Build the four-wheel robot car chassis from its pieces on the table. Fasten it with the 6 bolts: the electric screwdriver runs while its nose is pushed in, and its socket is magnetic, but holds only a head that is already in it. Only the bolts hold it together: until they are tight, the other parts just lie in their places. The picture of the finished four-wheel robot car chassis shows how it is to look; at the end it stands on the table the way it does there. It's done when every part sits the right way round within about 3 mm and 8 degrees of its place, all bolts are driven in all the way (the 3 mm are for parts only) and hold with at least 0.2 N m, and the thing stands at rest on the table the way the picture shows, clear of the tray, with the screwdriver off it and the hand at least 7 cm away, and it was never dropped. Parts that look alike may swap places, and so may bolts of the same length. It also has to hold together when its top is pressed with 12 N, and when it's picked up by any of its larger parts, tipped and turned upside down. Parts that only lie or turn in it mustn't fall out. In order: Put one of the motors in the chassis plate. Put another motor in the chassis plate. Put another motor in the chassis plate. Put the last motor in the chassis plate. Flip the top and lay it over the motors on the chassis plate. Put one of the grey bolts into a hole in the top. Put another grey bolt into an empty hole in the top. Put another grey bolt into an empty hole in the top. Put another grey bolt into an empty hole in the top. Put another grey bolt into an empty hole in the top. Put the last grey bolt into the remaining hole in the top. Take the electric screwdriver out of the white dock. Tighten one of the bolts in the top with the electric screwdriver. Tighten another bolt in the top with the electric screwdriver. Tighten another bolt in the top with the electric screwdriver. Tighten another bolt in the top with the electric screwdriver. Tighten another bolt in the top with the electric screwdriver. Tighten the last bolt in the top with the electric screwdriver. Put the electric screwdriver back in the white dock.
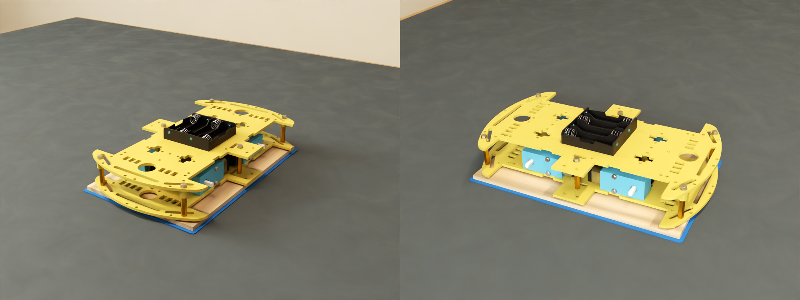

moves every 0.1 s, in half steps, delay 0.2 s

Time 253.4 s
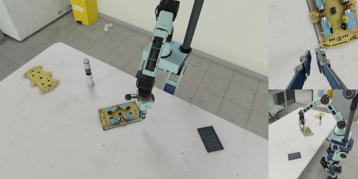C551 R513743402497600498475501597016e541622472

R423468552490514506500
R424468550489514508500
R424466550489514508500
R423466552490514506500
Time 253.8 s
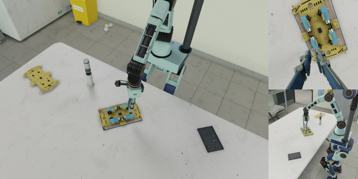C551 R497736413491599490485508599016e539615484

R424468550490514506500
R422466549490514506500
R423466552488514505500
R423468552488514505500
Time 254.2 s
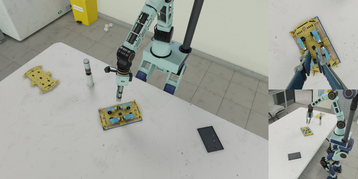C551 R480728424485597483495516599016e537611494

R425470553488512505500
R425468553488512505500
R423466552488514505500
R422466549487514507500
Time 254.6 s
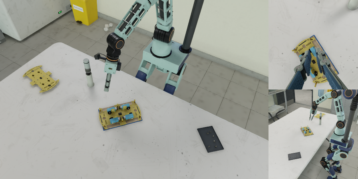C551 R463721436480595476504526597016e536609502

R424468550488514505500
R423468552486514504500
R424468550486512504500
R422468549486512504500
